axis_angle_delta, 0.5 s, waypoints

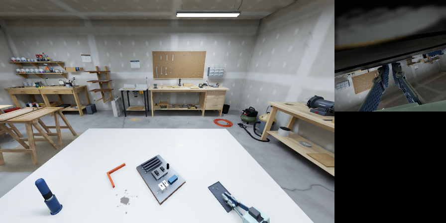R 427 -209 20, 87 40 -30, -42 91 0, 11. Base. Camera 12 135 721, 93 0 -37, 0 -100 0

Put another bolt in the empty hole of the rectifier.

position: 0.0 0.0 -0.1; rotation: 0.82 0.57 0.08 0.2; gripper: 0.3
base: 0.0 0.0 0.0
